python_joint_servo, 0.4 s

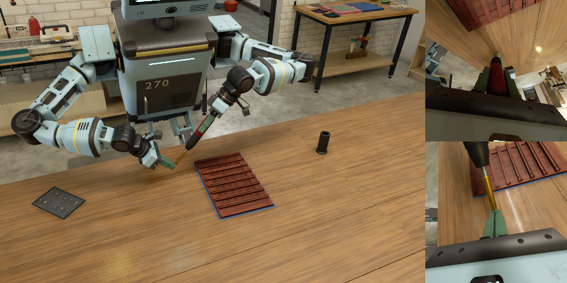R joints 76 54 -72 125 -101 46 -25, 392 -84 826, 6 71 -70, 100 -8 1, 2. L joints 110 43 -81 123 -82 60 -48, 402 35 966, -6 -61 -79, 83 -47 30, 30. Torso joints 398. Base. Camera 1350 -306 1604, -76 30 -57, 36 93 1
right.servo_j([1.323, 0.943, -1.265, 2.176, -1.769, 0.810, -0.444])
right.gripper.move(0.002)
left.servo_j([1.918, 0.746, -1.411, 2.144, -1.426, 1.053, -0.839])
left.gripper.move(0.030)
torso.move(0.398)
base.move(0.000, 0.000, 0.000)

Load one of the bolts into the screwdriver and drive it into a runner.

right.servo_j([1.321, 0.943, -1.266, 2.174, -1.770, 0.808, -0.446])
right.gripper.move(0.018)
left.servo_j([1.918, 0.747, -1.411, 2.145, -1.427, 1.051, -0.838])
left.gripper.move(0.000)
